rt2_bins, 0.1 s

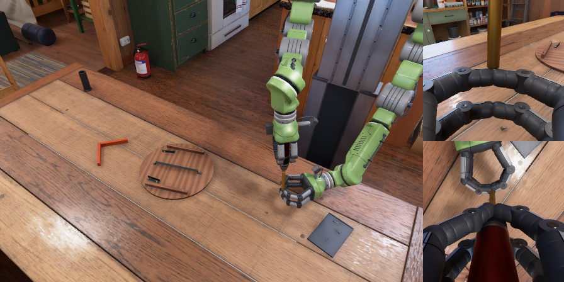R 527 -21 1046, -3 14 -99, 80 59 7, 0, tips 20 -5 145, 18 6 145, -18 8 145, -18 -11 146. L 525 -4 876, 75 -65 -10, -66 -75 -7, 0, tips 18 4 130, 18 -5 130, -18 -6 130, -18 6 130. Base. Camera 1187 159 1710, -61 -41 -68, -56 83 0

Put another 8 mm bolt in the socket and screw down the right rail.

0 128 128 129 129 127 143 255 128 128 128 128 128 128 128 128 128 128 128 128 128 128 128 128 128 128 254 128 128 128 128 128 128 128 128 128 128 128 128 128 128 128
